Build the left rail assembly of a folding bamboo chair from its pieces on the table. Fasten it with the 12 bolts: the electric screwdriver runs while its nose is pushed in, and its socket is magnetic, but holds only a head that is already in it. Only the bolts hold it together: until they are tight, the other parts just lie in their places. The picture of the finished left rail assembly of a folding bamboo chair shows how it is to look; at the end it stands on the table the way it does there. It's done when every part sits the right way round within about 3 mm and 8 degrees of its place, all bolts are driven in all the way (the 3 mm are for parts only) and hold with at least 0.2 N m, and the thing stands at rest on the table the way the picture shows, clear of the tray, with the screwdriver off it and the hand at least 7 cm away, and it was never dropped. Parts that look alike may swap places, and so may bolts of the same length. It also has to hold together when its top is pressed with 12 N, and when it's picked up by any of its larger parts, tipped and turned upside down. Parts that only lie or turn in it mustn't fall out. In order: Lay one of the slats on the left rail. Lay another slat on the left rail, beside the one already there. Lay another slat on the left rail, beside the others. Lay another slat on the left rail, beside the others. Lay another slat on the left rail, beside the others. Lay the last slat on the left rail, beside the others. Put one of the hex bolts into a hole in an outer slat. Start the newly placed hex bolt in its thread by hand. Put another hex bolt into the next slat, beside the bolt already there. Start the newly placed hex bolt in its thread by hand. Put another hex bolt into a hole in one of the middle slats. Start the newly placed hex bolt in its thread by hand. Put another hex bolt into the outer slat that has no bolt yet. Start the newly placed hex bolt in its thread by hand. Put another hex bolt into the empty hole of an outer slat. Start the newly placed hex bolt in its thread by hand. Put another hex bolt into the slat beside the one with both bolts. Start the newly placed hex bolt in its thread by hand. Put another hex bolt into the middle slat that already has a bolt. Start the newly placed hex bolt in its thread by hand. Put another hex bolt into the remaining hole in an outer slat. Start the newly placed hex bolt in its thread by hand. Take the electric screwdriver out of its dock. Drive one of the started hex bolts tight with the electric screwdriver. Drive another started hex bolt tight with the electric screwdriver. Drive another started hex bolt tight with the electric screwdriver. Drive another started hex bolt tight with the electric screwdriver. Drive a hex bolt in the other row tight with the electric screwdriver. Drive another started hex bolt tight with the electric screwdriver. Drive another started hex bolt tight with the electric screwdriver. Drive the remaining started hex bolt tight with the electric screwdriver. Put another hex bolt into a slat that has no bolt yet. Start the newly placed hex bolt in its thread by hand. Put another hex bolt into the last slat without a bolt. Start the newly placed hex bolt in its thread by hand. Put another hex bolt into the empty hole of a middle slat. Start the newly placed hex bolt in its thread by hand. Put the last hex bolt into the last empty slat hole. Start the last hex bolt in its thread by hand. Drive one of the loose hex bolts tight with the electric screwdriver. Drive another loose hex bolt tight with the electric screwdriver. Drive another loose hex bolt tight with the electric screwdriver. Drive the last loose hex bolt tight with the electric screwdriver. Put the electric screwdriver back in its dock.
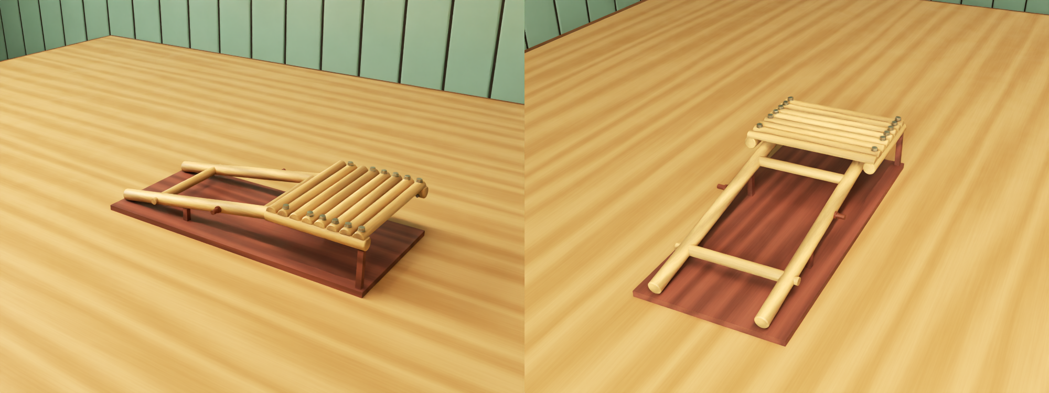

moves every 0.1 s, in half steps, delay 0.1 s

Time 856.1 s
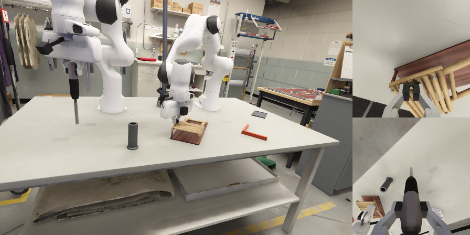C519 R418526410500600500404500529027e409438523 L508583467500600501573500569006e535464559

L502504500500616500500
L502504500500616500500
L502504498500616502500
L502504498500614502500
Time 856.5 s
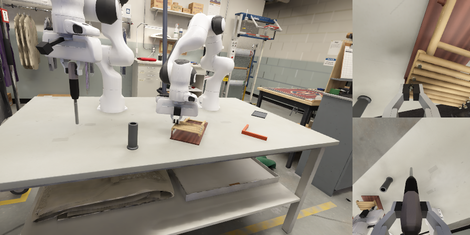C519 R418526410500600500404500529027e409438523 L508584467500600501599500490006e541463556

L502504498500614500500e522500486
L500504498500616500500
L500504500500616500500
L500504500500616502500
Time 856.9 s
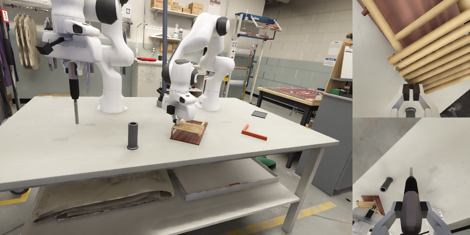C519 R418526410500600500404500529027e409438523 L508584467501600501558501419006e547463553

L500504500500616502500
L500504500500616500500
L500504500500616500500e521504488
L500504500500616500500
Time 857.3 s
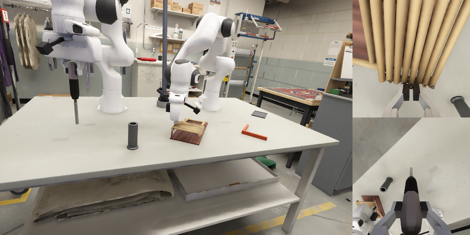C519 R418526410500600500404500529027e409438523 L508584467501600501477501403006e553463551

L500504500500616500500
L500504500500614500500
L500504500502616500500
L500504500502616500500
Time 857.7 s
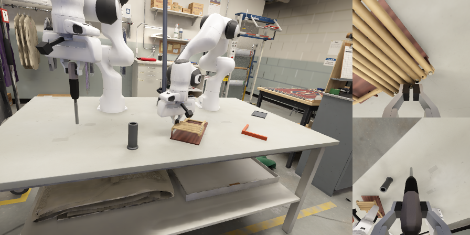C519 R418526410500600500404500529027e409438523 L508584467501600500411501454006e558463548

L502504500500616500500
L502504500500616500500e525506489
L502502500500616500500
L500502500502608500500
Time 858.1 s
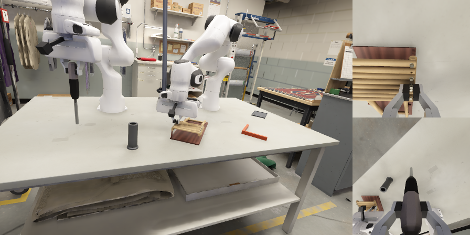C519 R418526410500600500404500529027e409438523 L508584467501600499407501537006e564465545

L500502500502586500500
L500502500502558500500
L500500500500528500500
L500498500500508500500
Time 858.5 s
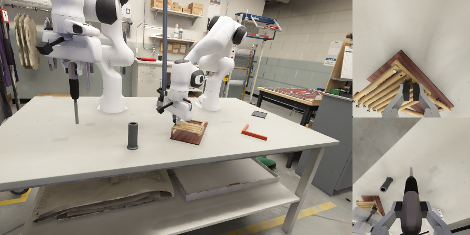C519 R418526410500600500404500529027e409438523 L508584467501600500448501585006e569466543

L500496500
hold
hold
L500498500
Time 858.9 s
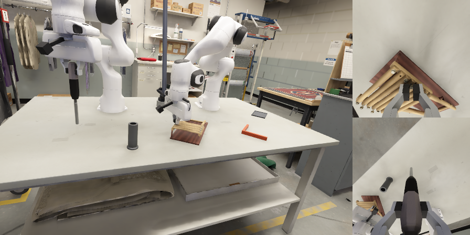C519 R418526410500600500404500529027e409438523 L508583467501600500451501587006e570466543

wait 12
L500502500
L500504500500500500514
L502504500500500500507
hold
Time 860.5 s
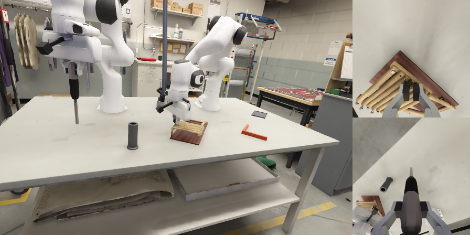C519 R418526410500600500404500529027e409438523 L508584467501600500451501587011e570467543

L502500500500500500497
hold
L500500500
L500500500500500500497
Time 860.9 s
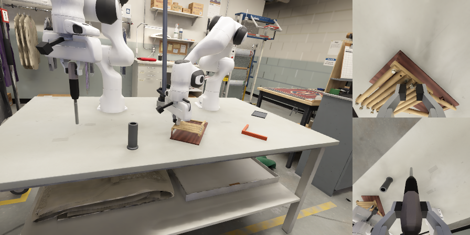C519 R418526410500600500404500529027e409438523 L509584467501600500451501587017e570466543

hold
hold
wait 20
L500496500
L500488500
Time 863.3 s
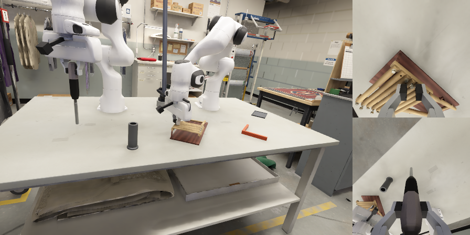C519 R418526410500600500404500529027e409438523 L509584467501600500451501587014e570467543

L500480500500498500500
L504472504500492502508
L511464509500482502500
L525460515498470504500
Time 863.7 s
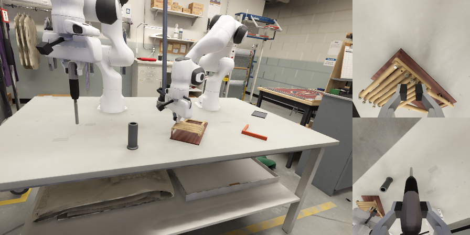C519 R418526410500600500404500529027e409438523 L509580468500600500449500586014e570464545

L536464522498458504500
L545474529496446504500
L553486534493434505500
L561494535493428505500
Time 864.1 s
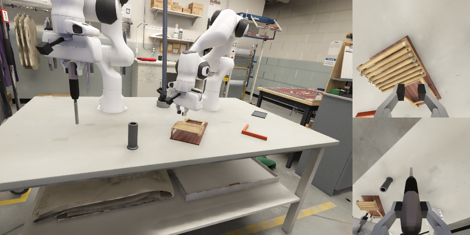C519 R418526410500600500404500529027e409438523 L514573471498600497430501572022e572456553

L563498535493426505500
L562500537492424503500
L564502539492424501500
L564502541492424499500
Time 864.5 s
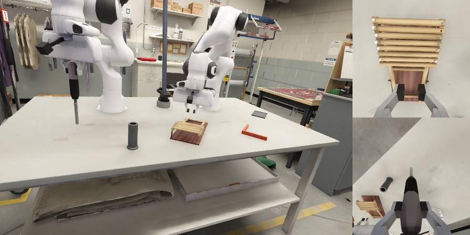C519 R418526410500600500404500529027e409438523 L528572480499599489402501519022e572448563

L564502543492424499500
L564500545492426497500
L568498544492426495500
L568498542493424493500
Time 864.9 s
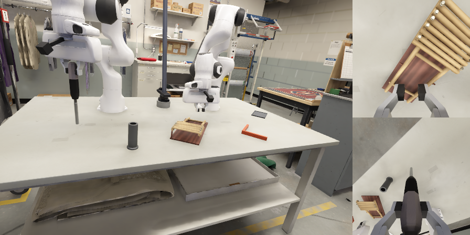C519 R418526410500600500404500529027e409438523 L541572489507599484407500463022e571443573

L568502542493424493500
L564502541495424493500
L564502543497424492500
L564500543497424492500
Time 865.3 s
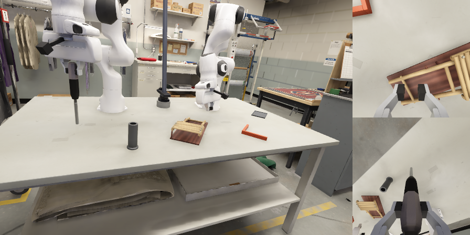C519 R418526410500600500404500529027e409438523 L555572498519597486441500419022e572440580

L564500543497424490500
L562500543499424490500
L562498545501424490500
L561498549503424490500
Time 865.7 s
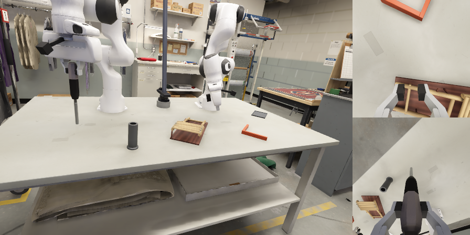C519 R418526410500600500404500529027e409438523 L567572507529596496486500401022e573438585

L563498551503424490500
L565500553505424490500
L567500553507424491500
L565498553507424493500
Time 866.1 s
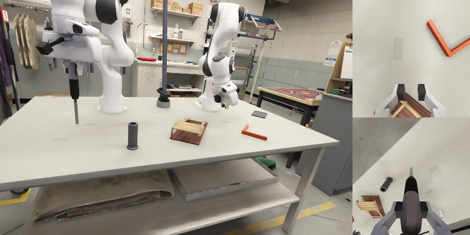C519 R418526410500600500404500529027e409438523 L579572517532593515541500409022e575437589

L563500551507422493500
L561500553509424495500
L556500554511424495500
L555498552510424497500
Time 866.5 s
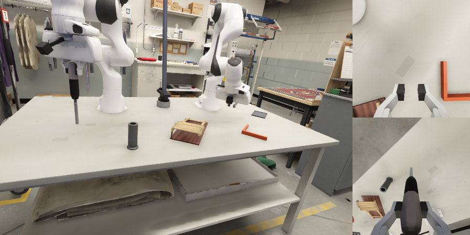C519 R418526410500600500404500529027e409438523 L594572530521590537587500451022e578437591

L555498550510424499500
L559498551510424499500
L559496551510424501500
L559496551510424501500
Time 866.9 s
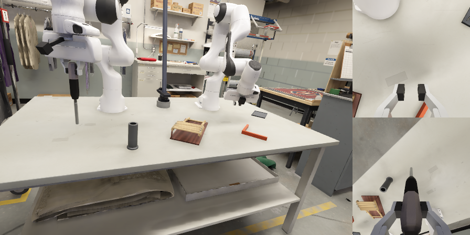C519 R418526410500600500404500529027e409438523 L605572541497587549600501506022e582437592

L559498553510424503500
L558500557510424505500
L558498557508424505500
L558496555507426507500
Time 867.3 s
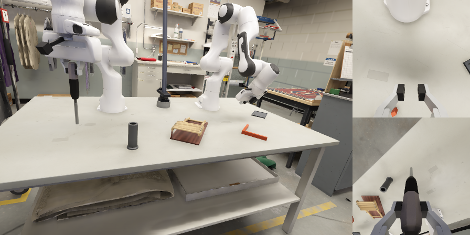C519 R418526410500600500404500529027e409438523 L617571553467584544581501558022e587437593

L561496553507426507500
L563500553505424509500
L561502553503424508500
L561504551503424508500
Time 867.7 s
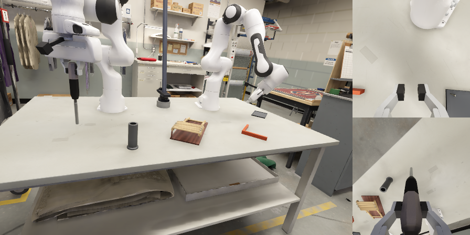C519 R418526410500600500404500529027e409438523 L630570564444580522538501593022e593438595

L561506551503424508500
L561512551499426510500
L557518548497430508500
L551532546497434508500e549522475
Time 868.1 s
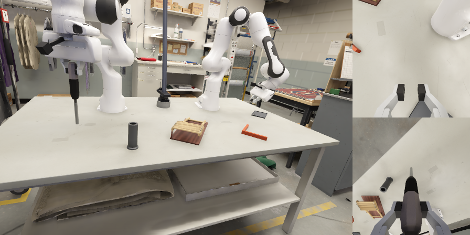C519 R418526410500600500404500529027e409438523 L642572575435575488483500599022e601440595

L550546544497438508500
L546560539497446506500
L539568530498456504500
L526568521498466502500
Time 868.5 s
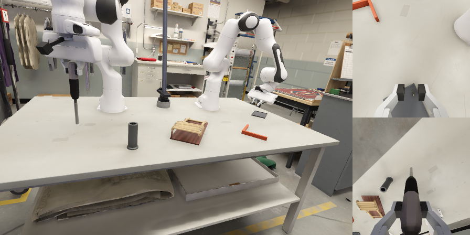C519 R418526410500600500404500529027e409438523 L653581584443571459441500581022e613446590

L517558514498476502500
L509542509500486500500
L502526502500494500500
L500512500
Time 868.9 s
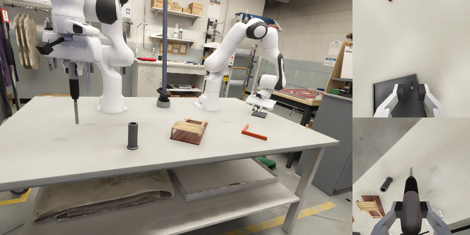C519 R418526410500600500404500529027e409438523 L657593588451570448427500569022e625455585

L500504500
hold
hold
hold
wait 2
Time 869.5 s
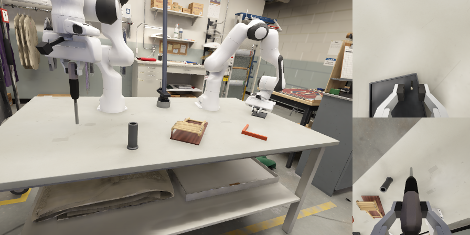C519 R418526410500600500404500529027e409438523 L657594588452570447427500568022e626456585

L500500500500500500489
L498504500500502500500
L496506500500504500500
L496508500500504500500
L500506500500504500500
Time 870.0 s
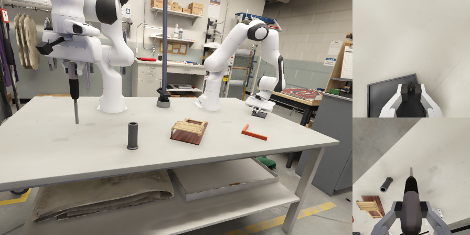C519 R418526410500600500404500529027e409438523 L656595588451570448428500569011e626457584

L502506500500504500500
L502506500
L500506500500502500500
hold
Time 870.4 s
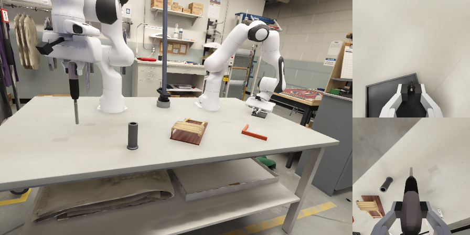C519 R418526410500600500404500529027e409438523 L656596588449570449429500571011e627458584

L500502502
L500502502
hold
L498502498
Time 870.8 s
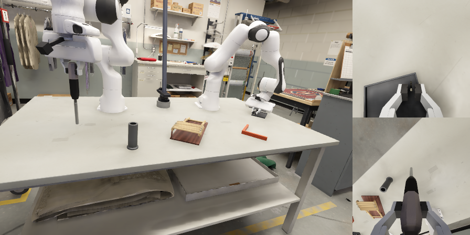C519 R418526410500600500404500529027e409438523 L656597588449570450430500571011e628459583

hold
L500502498
L500504498
L500500500
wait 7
L500500500500502500500
L500500500500504500500
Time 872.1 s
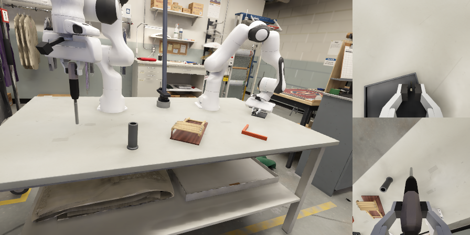C519 R418526410500600500404500529027e409438523 L656597588449570450430500571011e628459583

L500500498500508500500
L500500496500514500500
L502500496500518500500
L502500496500520500500
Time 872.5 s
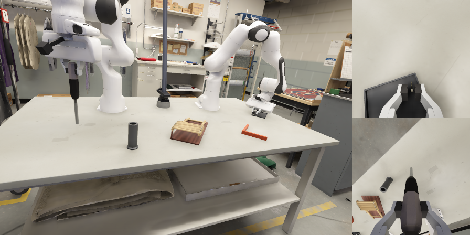C519 R418526410500600500404500529027e409438523 L656597587445570454436500576011e628459583

L502500496500520500500
L500500496500520500500
L500500496500516500500
L500500496500510500500
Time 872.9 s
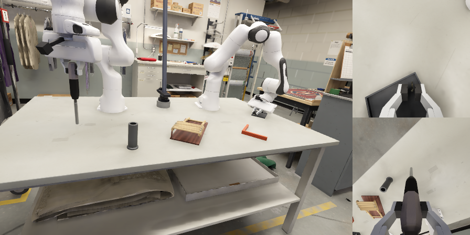C519 R418526410500600500404500529027e409438523 L657597587440570461446500584011e628460581

L500500498500506500500
hold
hold
hold
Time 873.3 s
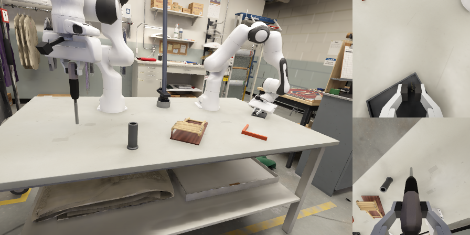C519 R418526410500600500404500529027e409438523 L657597586438570464450500587011e628460580

hold
hold
hold
L500502500500498500500
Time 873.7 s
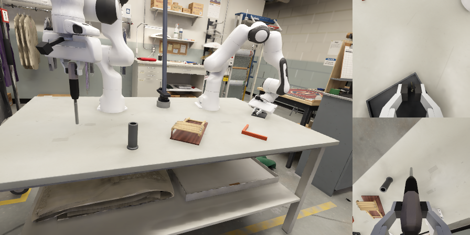C519 R418526410500600500404500529027e409438523 L657597586438570464450500587011e628460580

L500502502500494500500
L502502504500492500500
L502502502500490500500
L500502500500490500500
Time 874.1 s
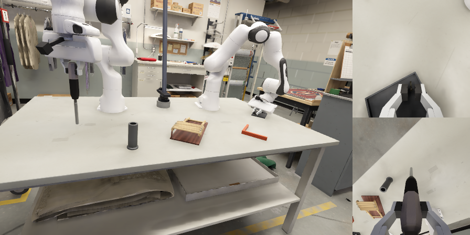C519 R418526410500600500404500529027e409438523 L657597587439570462447500585011e628460580

L500502500500488500500
L502502500500490500500
hold
L500502500
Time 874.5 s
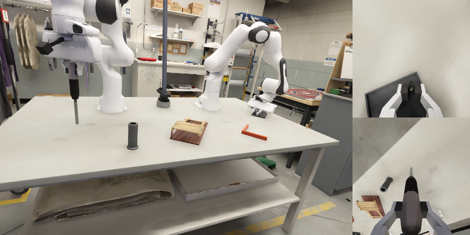C519 R418526410500600500404500529027e409438523 L657598587443570458441500581011e629460581

L500502502
L500504502
L500500500
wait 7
L500500502500500500497
hold
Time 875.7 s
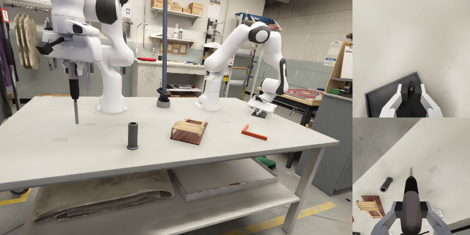C519 R418526410500600500404500529027e409438523 L657598587443570458441500581011e629460581

L500500500500500500497
hold
hold
hold
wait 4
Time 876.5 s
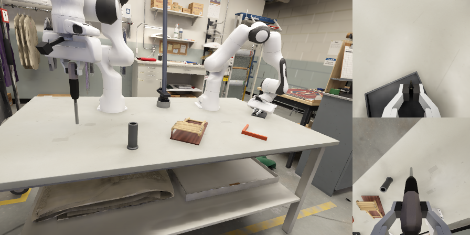C519 R418526410500600500404500529027e409438523 L657598587443570458441500581006e629460581

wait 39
L500498500
L498494500
L496484498
L497474494
L494458485500502500500
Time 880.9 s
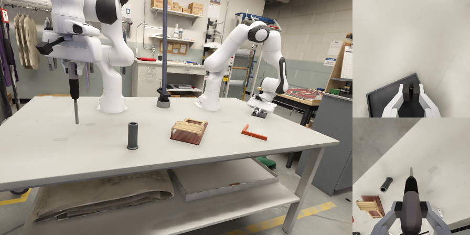C519 R418526410500600500404500529027e409438523 L657596587443570458441500581006e628459582

L488446479500504500500
L484432466500506500500
L477424455500506500500
L474428441500508500500
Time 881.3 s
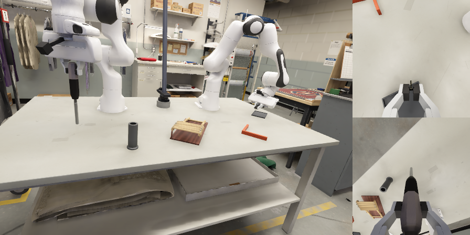C519 R418526410500600500404500529027e409438523 L655586582442570459442500582006e619451585

L471442433500510500500
L466460420500512502500
L467472410500512502500
L464484404500514500500
